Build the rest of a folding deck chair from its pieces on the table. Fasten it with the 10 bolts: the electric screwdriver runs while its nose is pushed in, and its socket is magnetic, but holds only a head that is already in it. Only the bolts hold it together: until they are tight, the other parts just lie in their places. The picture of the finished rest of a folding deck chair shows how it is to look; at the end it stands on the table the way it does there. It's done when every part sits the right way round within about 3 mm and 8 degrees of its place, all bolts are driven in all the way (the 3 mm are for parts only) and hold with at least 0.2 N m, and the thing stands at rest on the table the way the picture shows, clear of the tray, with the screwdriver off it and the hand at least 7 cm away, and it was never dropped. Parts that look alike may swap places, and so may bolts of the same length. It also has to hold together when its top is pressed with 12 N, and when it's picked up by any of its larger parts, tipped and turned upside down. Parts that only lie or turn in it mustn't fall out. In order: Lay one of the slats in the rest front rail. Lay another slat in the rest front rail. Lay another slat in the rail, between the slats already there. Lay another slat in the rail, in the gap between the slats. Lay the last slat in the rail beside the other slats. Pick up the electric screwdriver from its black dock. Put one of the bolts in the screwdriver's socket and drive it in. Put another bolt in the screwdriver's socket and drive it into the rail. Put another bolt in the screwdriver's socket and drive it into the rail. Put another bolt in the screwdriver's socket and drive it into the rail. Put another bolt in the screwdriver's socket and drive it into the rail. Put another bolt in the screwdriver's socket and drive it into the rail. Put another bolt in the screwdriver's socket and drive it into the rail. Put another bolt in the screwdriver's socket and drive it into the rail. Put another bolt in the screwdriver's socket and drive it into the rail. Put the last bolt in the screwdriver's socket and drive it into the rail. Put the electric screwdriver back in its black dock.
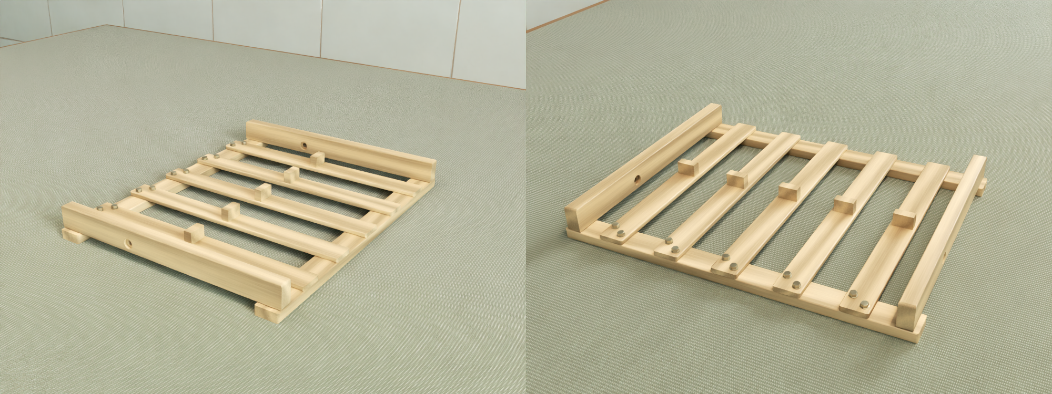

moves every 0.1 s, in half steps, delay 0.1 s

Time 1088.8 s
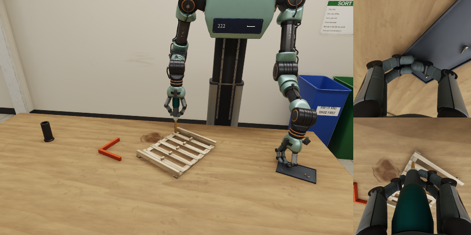C525 R500618513498600499600502492021t500481645i512520646m488517646e504560593 L619650452487599502519505402000t500507629i512495629m488495630e633565523

Li500501500m500502499
hold
hold
hold
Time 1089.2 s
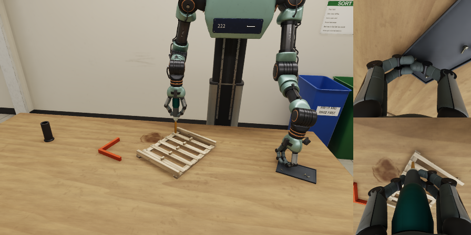C525 R500618513498600499600502492021t500481645i512520646m488517646e504561593 L619650452488599502519505402000t500505628i512495629m488496630e633565523

hold
hold
hold
R501508504
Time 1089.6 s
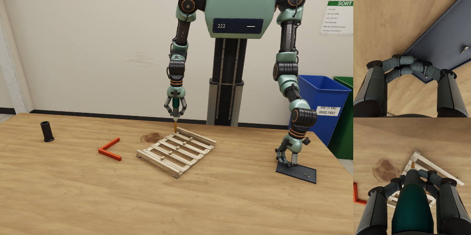C525 R500618513498600499600502492021t500481645i512520646m488517646e504561593 L619650452488599502519505402000t500505628i512495629m488496630e633565523

hold
hold
hold
hold
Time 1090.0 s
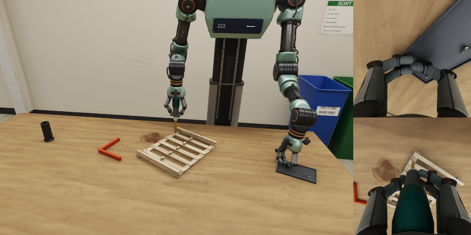C525 R500618513498600498600502492021t500481645i512520646m488517646e504560593 L619650452488599502519505402000t500505628i512495629m488496630e633565523

hold
hold
hold
hold
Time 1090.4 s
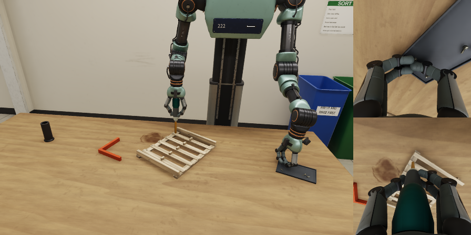C525 R500618513498600498600502492021t500481645i512520646m488517646e504560593 L619650451488599502519505402000t500505628i512495629m488496630e633565523

hold
hold
L500500502
L500496502
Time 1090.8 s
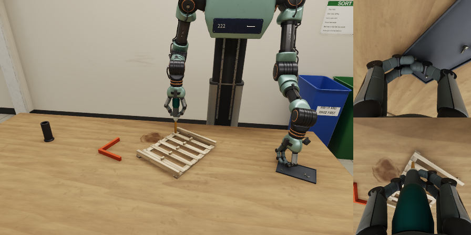C525 R500618513498600498600502492021t500481645i512520646m488517646e504560593 L619650452488599502519505402000t500505628i512495629m488496630e633565523

L500492502
L500486502
L500484502
L500488500
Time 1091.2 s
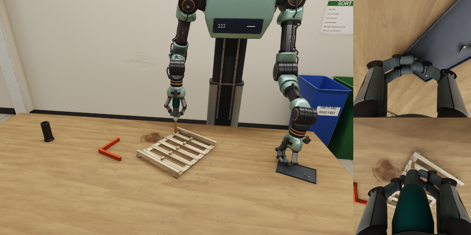C525 R500618513498600499600502492021t500481645i512520646m488517646e504560593 L619649452487599502519505402000t500505628i512495630m488496630e633566524

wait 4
L500498502
hold
Ri500481493
hold
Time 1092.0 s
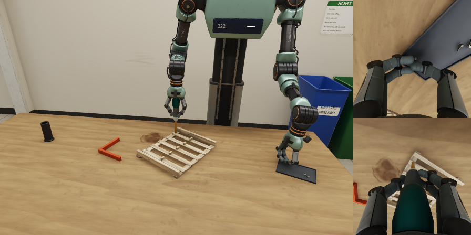C525 R500618513498600498600502492021t500481645i512520646m488517646e504560593 L619648452487599502519505402000t500505628i512495630m488496630e634566525

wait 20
L498490500
L498482500
L494474499500490502500
L489470498503478504500
L483474495507458505500
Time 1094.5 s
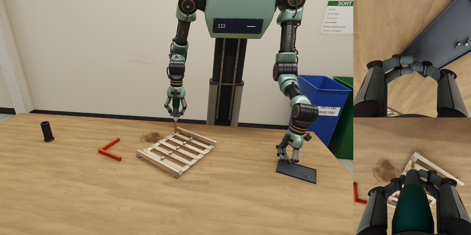C525 R500618513498600499600502492021t500481645i512520646m488517646e504560593 L619646452487599502520505402000t500505628i512495630m488496630e634566525

L474482492511442508500
L470488491514430510500
L468492491516426512500
L466492491518426511500
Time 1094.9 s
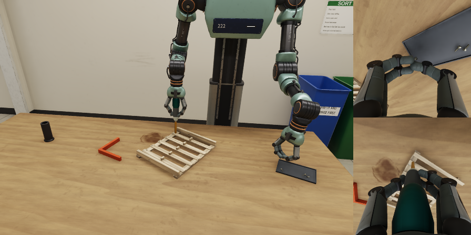C525 R500618513498600498600502492021t500481645i512520646m488517646e504560593 L614641450481598502555513418000t500505628i512495630m488496630e633566524

L466492491520426511500
L466492491522426511500
L468494493524426510500
L468492491526428510500
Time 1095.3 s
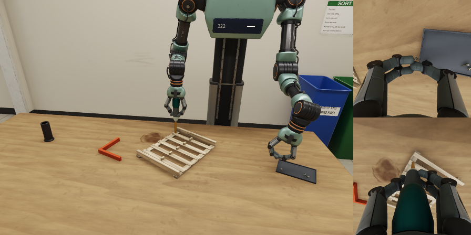C525 R500618513498600498600502492021t500481645i512520646m488517646e504560593 L606639448472596504587527459000t500505628i512495630m488496630e632565521

L468492491528428510500
L468492491530428509500
L468492493530430509500
L468492491532430509500
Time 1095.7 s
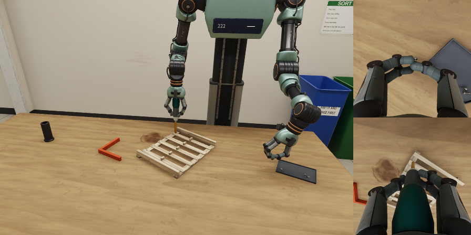C525 R500618513498600499600502492021t500481645i512520646m488517646e504560593 L599638446463593505592536513000t500505628i512495630m488496630e631564518

L468492491534430509500
L468492491536432508500
L466492491538432508500
L466492493540432510500
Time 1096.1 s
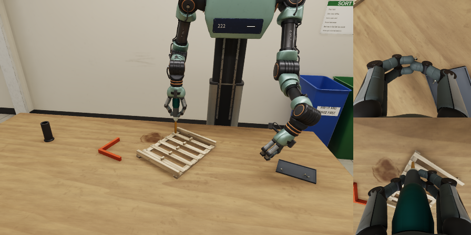C525 R500618513498600498600502492021t500481645i512520646m488517646e504560593 L592636443454589506571532562000t500505628i512495630m488496630e630562514

L468492493542434509500
L470494493544436507500
L468492491544438507500
L468492491546438507500
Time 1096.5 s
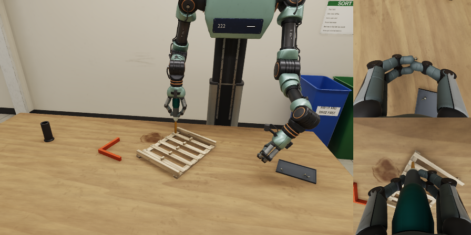C525 R500618513498600499600502492021t500481645i512520646m488517646e504560593 L586635441446583509532511594000t500505628i512495630m488496630e628561511

L468492491548438508500
L468492491548440508500
L468492493550444506500
L470492493550446506500
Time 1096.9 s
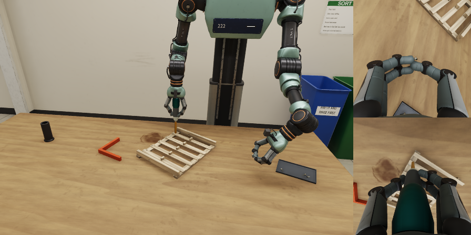C525 R500618513498600499600502492021t500481645i512520646m488517646e504560593 L579634439437577510489479597000t500505628i512495630m488496630e627558506

L470494493548450506500
L477496496535462504500
L485494496525474502500
Rm500484494 L494496499512486502500
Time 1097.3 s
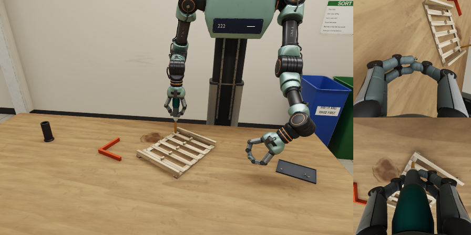C525 R500618513498600499600502492021t500481645i512520646m488517646e504560593 L573633437430571511461449577000t500505628i512495630m488496630e625556502

L498498500
L500500502500500500500
hold
hold
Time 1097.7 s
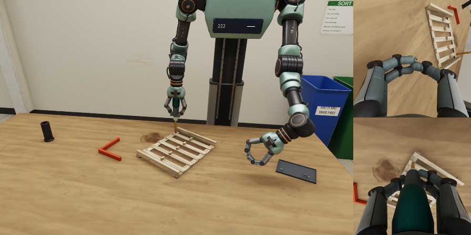C525 R500618513498600498600502492021t500481645i512520646m488517646e504560593 L573633437429570511457445571000t500505628i512495630m488496630e625555502

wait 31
Ri500480493
R499500504502500498500
R494494503501500494500
R483496505499500484500
R471500507498500474500
